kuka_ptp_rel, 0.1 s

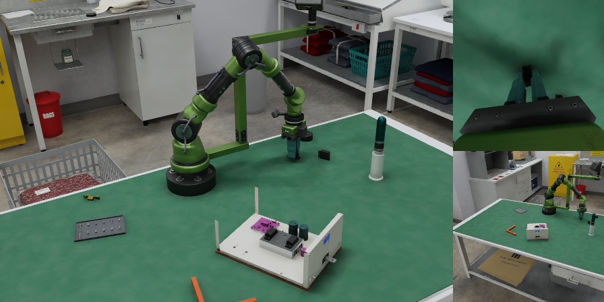R joints -53 36 38 112 -46 50 71, 40 392 26, 0 0 -100, -44 90 0, 17. Camera 1417 -569 905, -79 40 -46, 47 88 -4

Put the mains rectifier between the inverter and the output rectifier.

PTP_REL {A1 2.41, A2 -1.62, A3 -0.10, A4 1.67, A5 1.32, A6 -0.72, A7 0.14}
GRIP(10.6)
